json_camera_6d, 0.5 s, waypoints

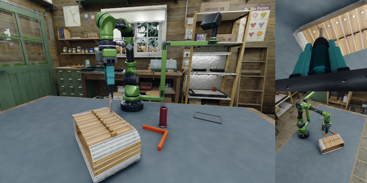R -116 -45 525, 1 97 26, 40 23 -89, 31. Camera 366, 0 -97 -26
{"arm": {"position": [-0.116, -0.045, 0.525], "rotation": [0.916, -0.112, 0.385, 0.401, 0.233, -0.886], "gripper": 0.031}}

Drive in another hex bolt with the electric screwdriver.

{"arm": {"position": [-0.116, -0.039, 0.528], "rotation": [0.917, -0.117, 0.382, 0.400, 0.236, -0.886], "gripper": 0.000}}
